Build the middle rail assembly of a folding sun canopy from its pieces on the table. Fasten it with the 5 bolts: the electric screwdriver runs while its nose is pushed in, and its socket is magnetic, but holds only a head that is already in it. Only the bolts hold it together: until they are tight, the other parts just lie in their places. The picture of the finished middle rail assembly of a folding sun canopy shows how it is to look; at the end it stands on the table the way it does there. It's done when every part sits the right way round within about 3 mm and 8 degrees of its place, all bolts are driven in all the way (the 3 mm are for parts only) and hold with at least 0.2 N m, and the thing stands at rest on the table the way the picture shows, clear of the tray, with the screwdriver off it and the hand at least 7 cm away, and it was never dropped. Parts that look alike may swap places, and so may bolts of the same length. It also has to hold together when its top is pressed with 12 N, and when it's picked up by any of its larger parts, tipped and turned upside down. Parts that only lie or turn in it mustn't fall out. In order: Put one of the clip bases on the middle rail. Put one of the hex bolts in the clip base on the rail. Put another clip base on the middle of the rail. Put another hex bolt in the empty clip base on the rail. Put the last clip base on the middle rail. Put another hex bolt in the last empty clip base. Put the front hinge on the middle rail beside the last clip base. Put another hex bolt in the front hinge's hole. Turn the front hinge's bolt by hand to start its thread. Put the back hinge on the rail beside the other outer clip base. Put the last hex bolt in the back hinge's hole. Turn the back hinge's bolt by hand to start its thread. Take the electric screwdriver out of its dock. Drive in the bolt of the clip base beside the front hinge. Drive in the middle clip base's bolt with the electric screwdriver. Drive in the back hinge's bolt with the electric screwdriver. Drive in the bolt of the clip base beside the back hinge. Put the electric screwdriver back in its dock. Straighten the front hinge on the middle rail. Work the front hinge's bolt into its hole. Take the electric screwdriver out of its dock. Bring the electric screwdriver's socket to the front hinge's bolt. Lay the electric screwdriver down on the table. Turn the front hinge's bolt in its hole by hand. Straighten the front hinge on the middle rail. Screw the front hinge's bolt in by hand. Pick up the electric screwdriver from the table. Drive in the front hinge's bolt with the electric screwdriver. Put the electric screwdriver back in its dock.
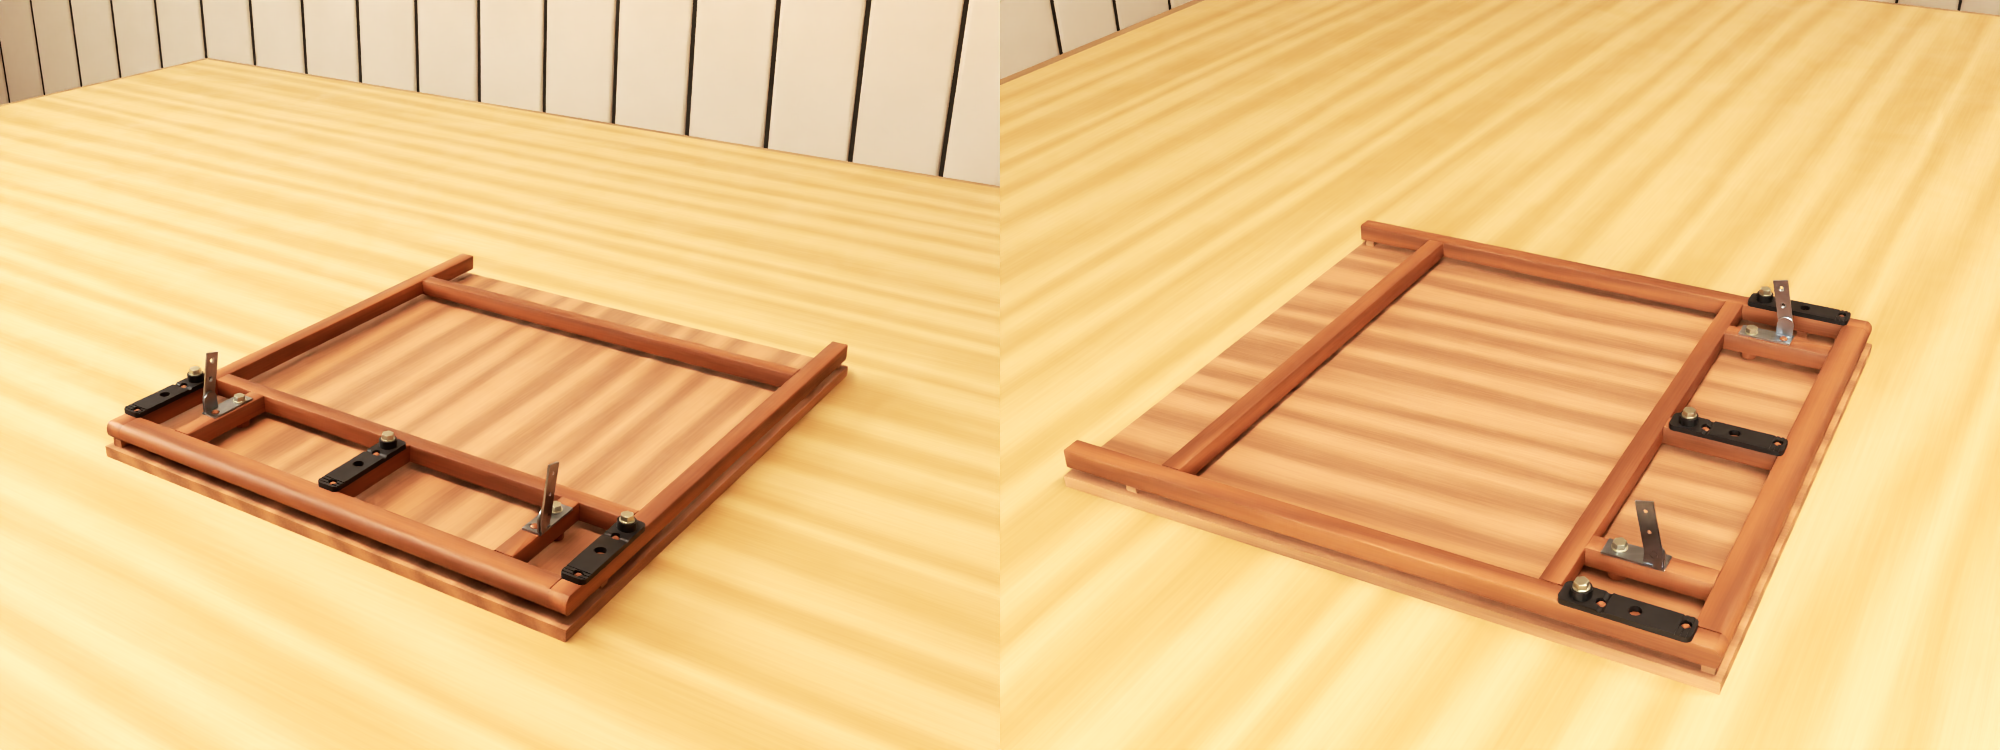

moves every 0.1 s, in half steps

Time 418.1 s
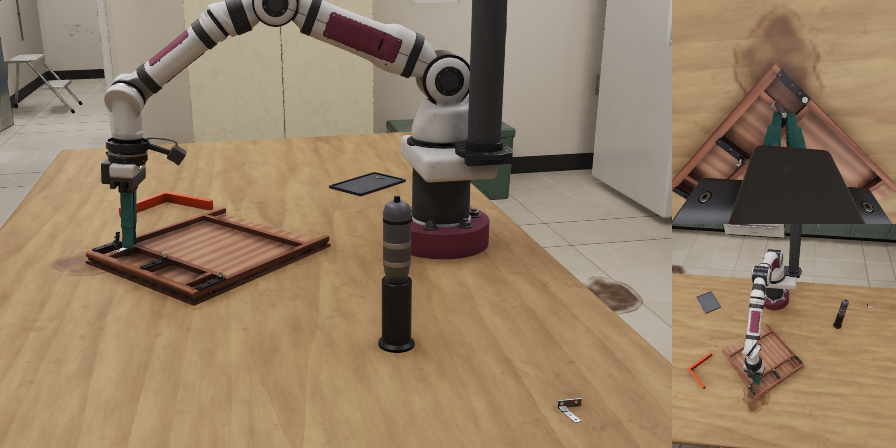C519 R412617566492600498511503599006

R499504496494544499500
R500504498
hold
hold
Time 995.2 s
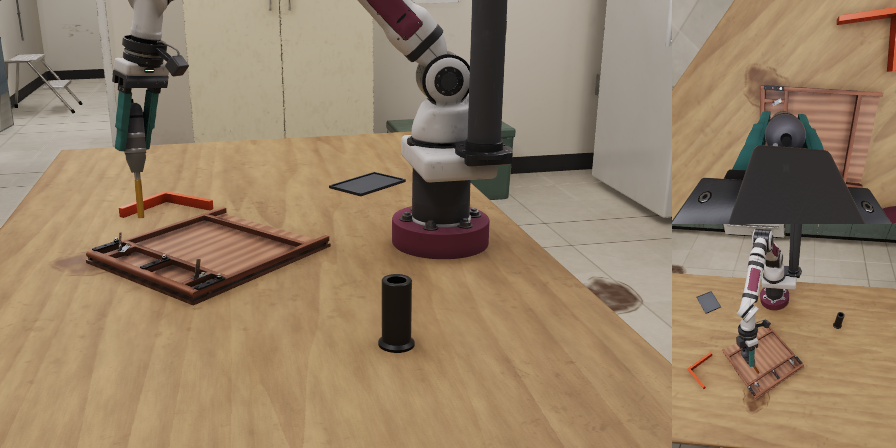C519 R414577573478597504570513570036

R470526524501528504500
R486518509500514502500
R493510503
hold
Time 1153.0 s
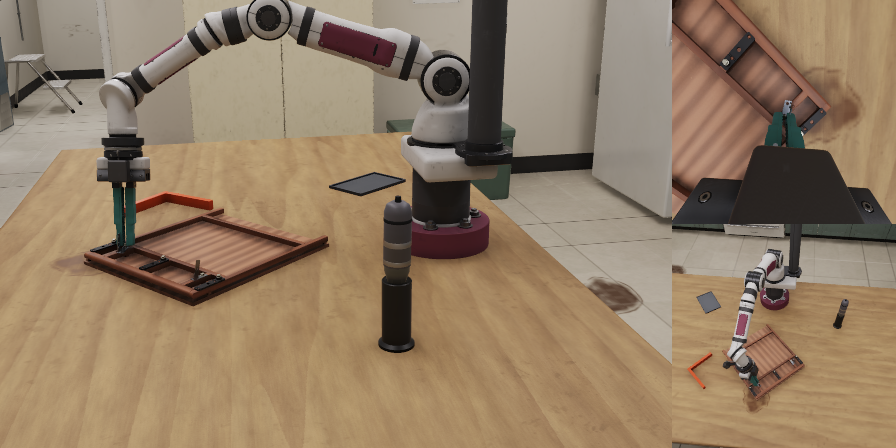C519 R410617567497598479400497500005

R503528497502490500500
R503528497502488500500
R503528497502488502500
R503528497502488502500
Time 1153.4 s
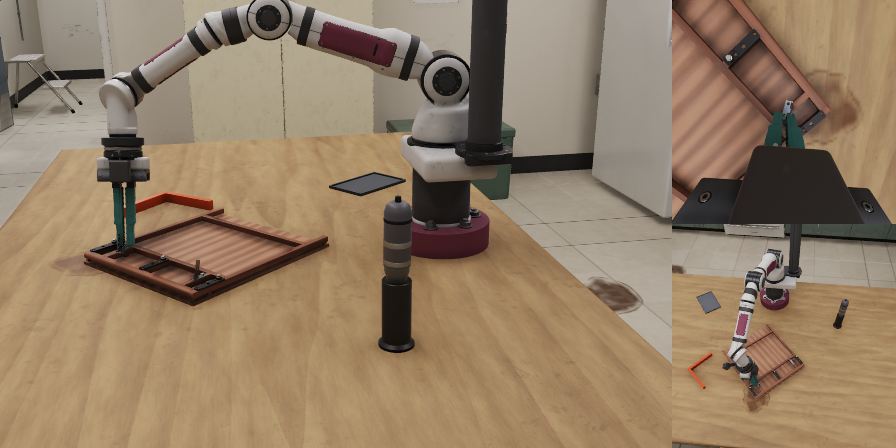C519 R410617567497598479400495493005

R503528497500490500500
R503528497500492500500
hold
R503528497502496500500
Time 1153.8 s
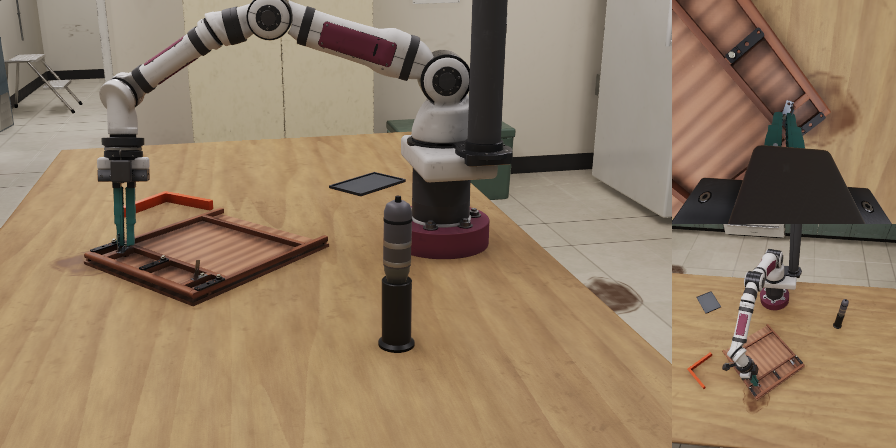C519 R410617567497598479401495488005

hold
hold
hold
hold
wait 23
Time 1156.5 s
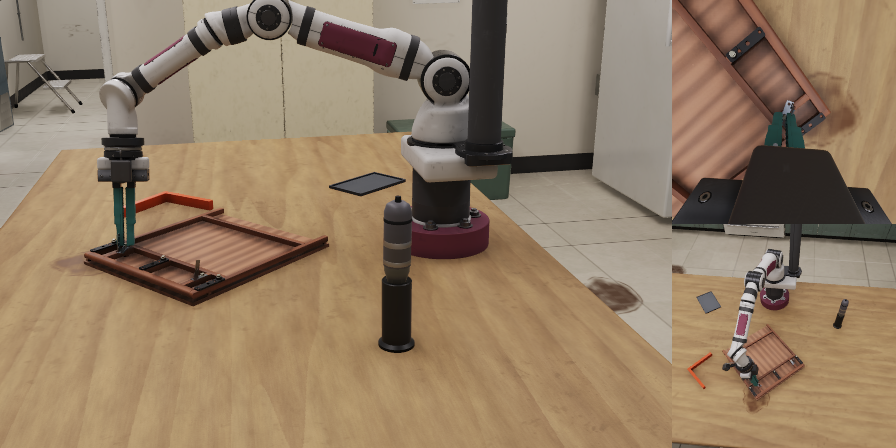C519 R410617567497598479401494487005

hold
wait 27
R503528497500498498500
hold
R503528497500496500500
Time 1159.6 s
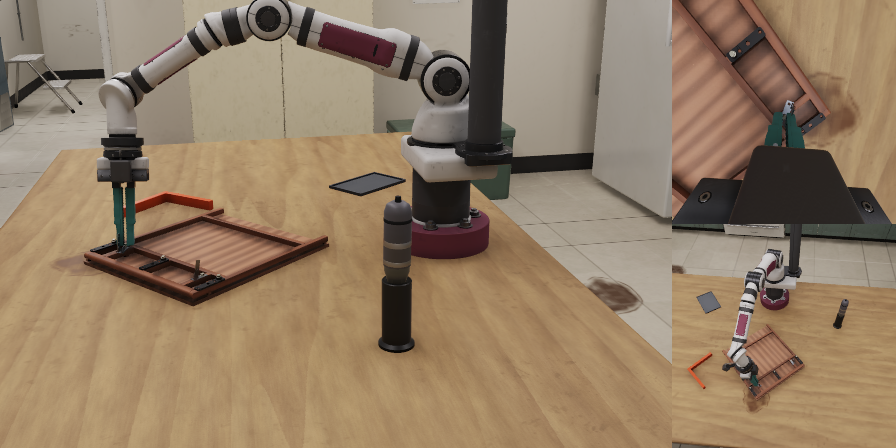C519 R410617567498598479401495487005

hold
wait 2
R503528497502496500500
hold
hold
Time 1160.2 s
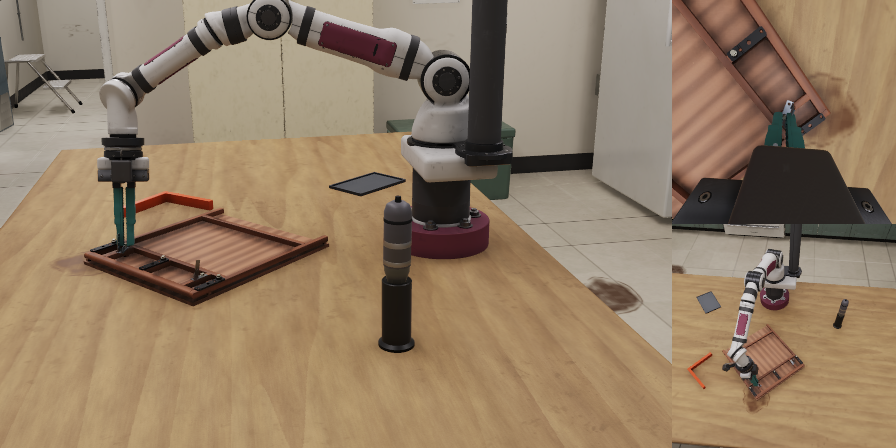C519 R410617567497598479401494485005

R503528497500496500500
hold
hold
R503528497502496498500
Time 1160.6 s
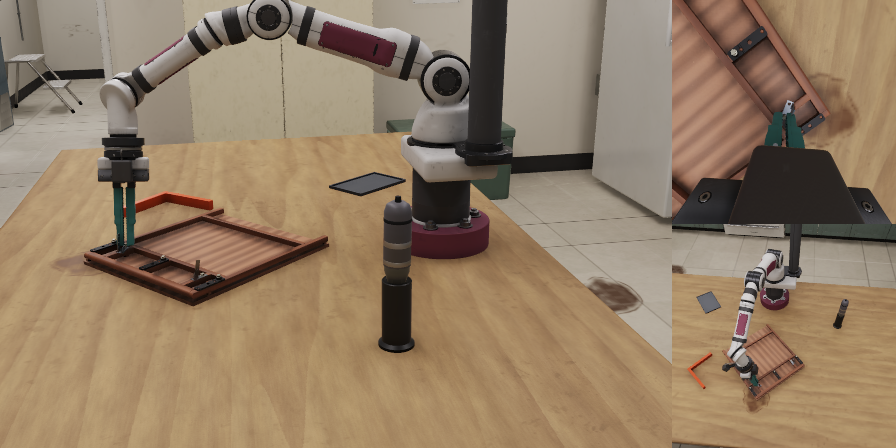C519 R410617567497598479401494485005

hold
R503528497500496500500
R503528497500496500500
hold
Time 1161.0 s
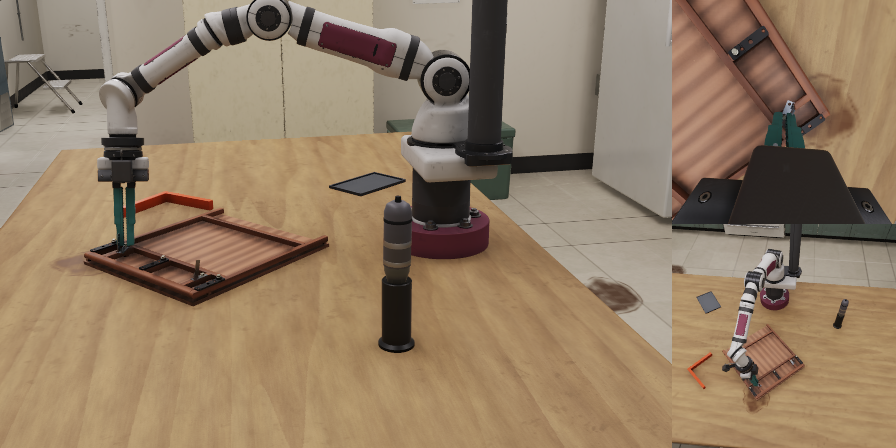C519 R410617567497598479402494483005

R503528497502496500500
hold
hold
R503528497500496500500
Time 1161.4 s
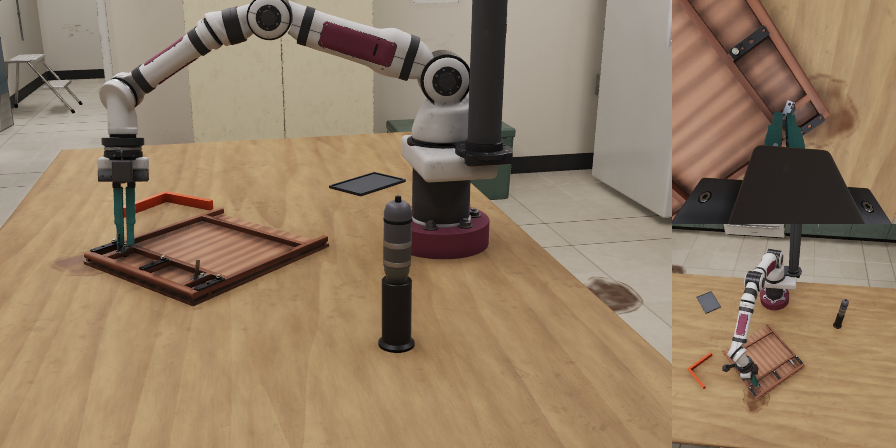C519 R410617567497598479402493482005

hold
hold
R503528497502496498500
hold
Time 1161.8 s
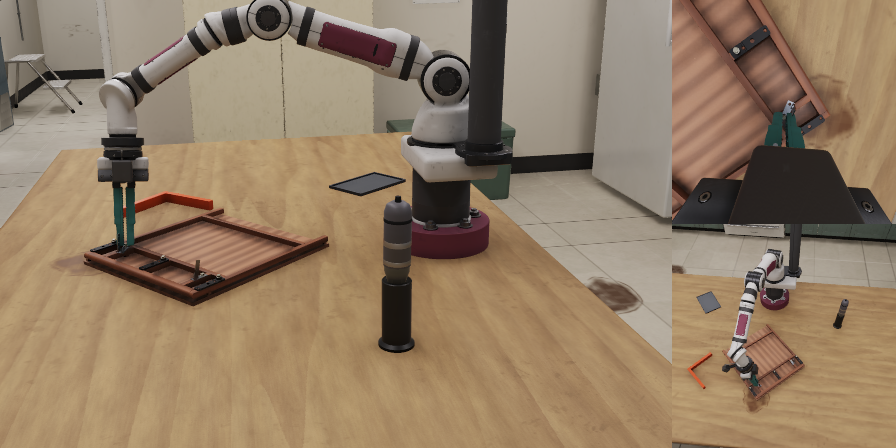C519 R410617567497598479402493481005

R503528497502496500500
hold
R503528497500496500500
hold
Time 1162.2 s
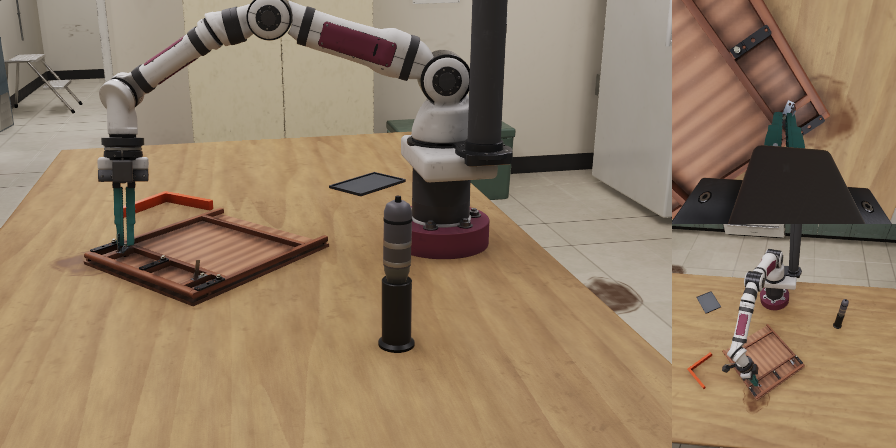C519 R410617567497598479402493480005

hold
R503528495502496500500
hold
hold
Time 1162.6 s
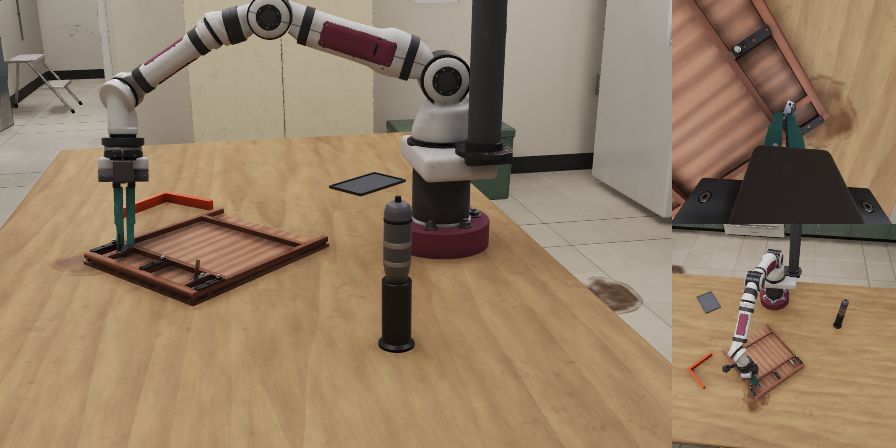C519 R410617567497598479403492479005

R503528497500496498500
hold
R503528497500496500500
hold
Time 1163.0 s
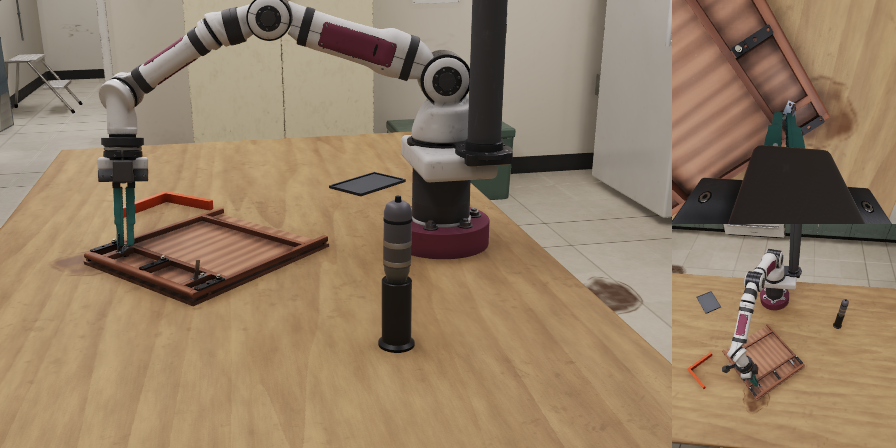C519 R410617567497598479403492478005

R503528497502496500500
hold
R503528497500496500500
R503528497500496500500
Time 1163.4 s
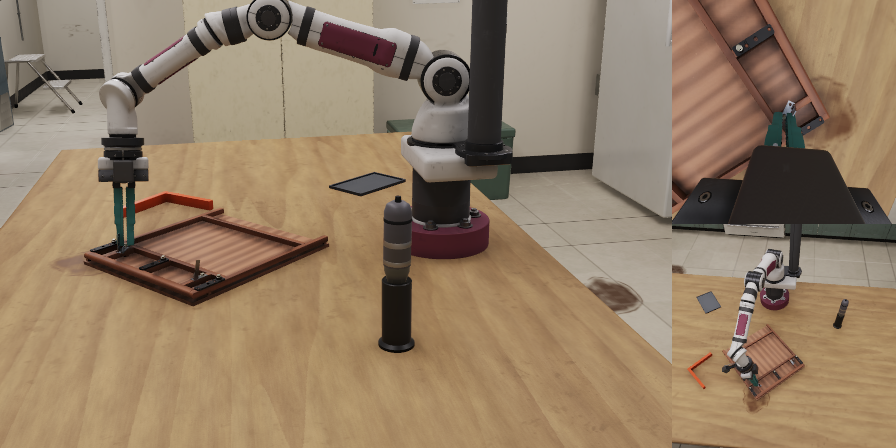C519 R410617567497598479403492476005

hold
hold
R503528497502496500500
hold
hold
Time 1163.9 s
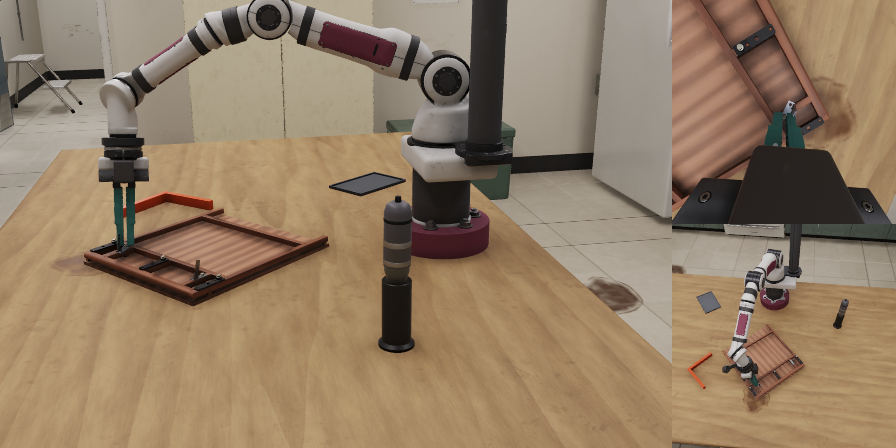C519 R410617567497598479403492475005

R503528497500496498500
hold
R503528497500496500500
R503528497502496500500
